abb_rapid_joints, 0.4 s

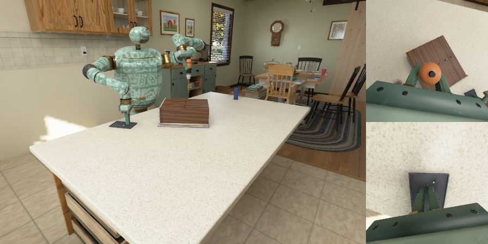R joints 99 27 -106 75 -114 86 -46, 590 -170 784, 0 0 -100, 94 -33 0, 10. L joints 140 52 -103 116 125 -114 124, 525 271 1096, 46 21 -86, 43 -90 1, 35. Torso joints 233. Base. Camera 1854 -268 1240, -88 33 -35, 35 94 0
T_ROB_R: MoveAbsJ [98.6,26.7,-106.0,75.4,-114.0,85.5,-46.3], vmax, fine, tool0;
T_ROB_R: g_MoveTo 10.2;
T_ROB_L: MoveAbsJ [139.6,51.7,-102.6,115.8,124.8,-114.4,123.6], vmax, fine, tool0;
T_ROB_L: g_MoveTo 35.0;
Set_torso [233.2];
Set_base [0.0,0.0,0.0];

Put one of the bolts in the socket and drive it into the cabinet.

T_ROB_R: MoveAbsJ [97.3,26.3,-106.1,74.4,-114.2,84.4,-46.3], vmax, fine, tool0;
T_ROB_L: MoveAbsJ [139.7,51.7,-102.6,115.8,124.9,-114.4,123.6], vmax, fine, tool0;
T_ROB_L: g_MoveTo 0.0;
Set_base [0.0,-0.1,0.0];
